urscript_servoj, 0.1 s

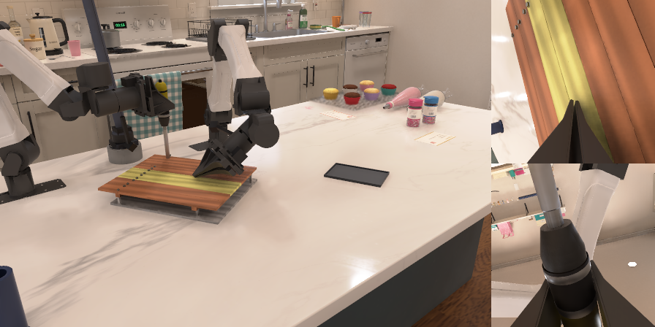R joints 56 -15 152 -50 51 2, 179 67 946, -8 100 4, -100 -8 1, 31. L joints 20 30 97 45 38 9, 353 44 814, -20 -77 -61, 16 59 -79, 2. Camera 1176 -420 1209, -75 55 -37, 60 80 -3
servoj([0.9740, -0.2534, 2.6544, -0.8759, 0.8944, 0.0407]) # right
rq_move(148) # right
servoj([0.3553, 0.5285, 1.6953, 0.7877, 0.6661, 0.1611]) # left
rq_move(249) # left

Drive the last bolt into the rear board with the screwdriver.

rq_move(182) # right
